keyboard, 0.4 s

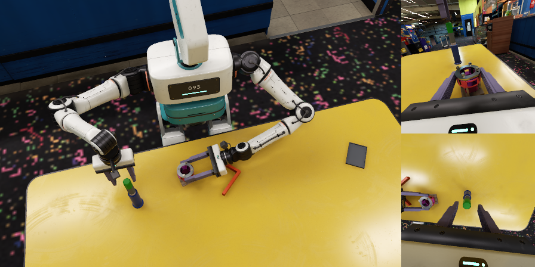R -334 1136 546, 0 100 0, -98 0 -21, 60. L -128 1317 665, -95 22 -22, -23 1 97, 72. Base. Camera 1379, -4 84 54, 100 5 0

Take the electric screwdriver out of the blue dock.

R> d1 f31 w2 q9 x17 L> x6
